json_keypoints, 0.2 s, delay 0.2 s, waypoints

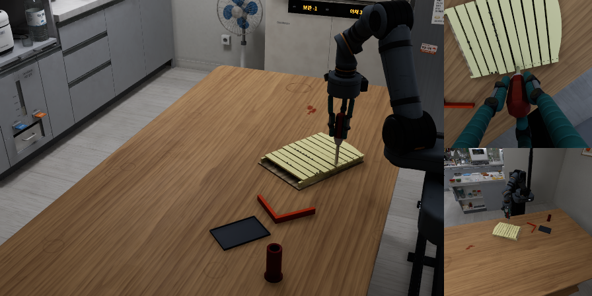R 431 -269 157, 0 -1 -100, -5 -100 1, 32. Base. Camera 192 1249 945, 34 -80 -49, -92 -39 -2
{"arm": {"points": [431.0, -268.0, 277.0, 432.7, -243.0, 156.8, 430.1, -295.4, 157.3]}, "base": [0.0, 0.0, 0.000]}

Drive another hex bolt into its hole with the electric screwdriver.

{"arm": {"points": [431.4, -267.9, 270.6, 432.8, -248.5, 150.6, 430.7, -288.1, 150.7]}, "base": [-0.1, 0.6, 0.000]}
